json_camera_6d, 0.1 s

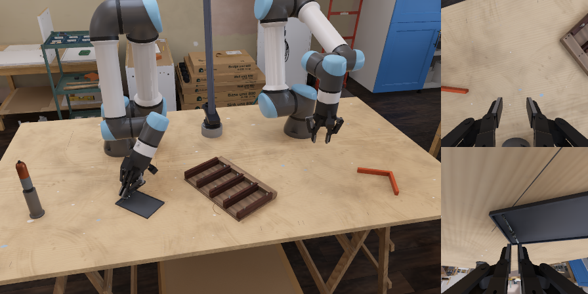R -340 155 1276, -44 89 7, 70 39 -59, 10. L 370 -37 1319, -1 85 53, -100 -4 4, 40. Camera 1615, 1 -85 -53
{"right": {"position": [-0.340, 0.155, 1.276], "rotation": [0.558, 0.210, 0.803, 0.703, 0.395, -0.592], "gripper": 0.010}, "left": {"position": [0.370, -0.037, 1.319], "rotation": [-0.060, 0.524, -0.849, -0.998, -0.044, 0.043], "gripper": 0.040}}

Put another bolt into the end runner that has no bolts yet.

{"right": {"position": [-0.340, 0.157, 1.277], "rotation": [0.558, 0.209, 0.803, 0.703, 0.395, -0.592], "gripper": 0.010}, "left": {"position": [0.370, -0.037, 1.319], "rotation": [-0.060, 0.525, -0.849, -0.998, -0.044, 0.043], "gripper": 0.040}}
